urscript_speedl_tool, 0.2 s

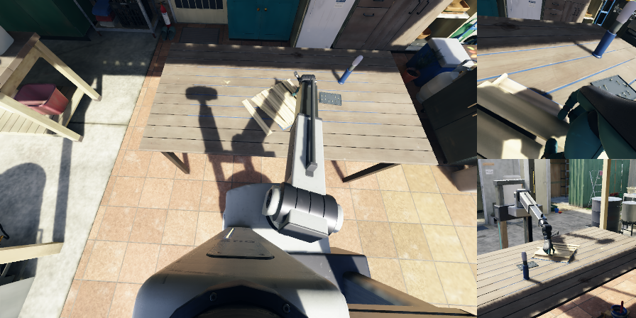R 398 857 809, -31 94 17, 84 19 51, 13, tips 17 22 106, 18 70 105, 7 32 70, -8 29 64, -17 31 57. Base. Camera 884, 0 93 36, 100 0 0

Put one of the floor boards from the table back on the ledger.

speedl(in_tool([-0.008, 0.001, 0.016, 0.00, 0.00, 0.00]), a=5)
rq_move(255)
set_thumb([0.000, 0.000, 0.000])
set_index([0.000, 0.000, 0.000])
set_middle([0.000, 0.000, 0.000])
set_ring([0.000, 0.000, 0.000])
set_little([0.000, 0.000, 0.000])
set_base([0.000, 0.000, 0.00])
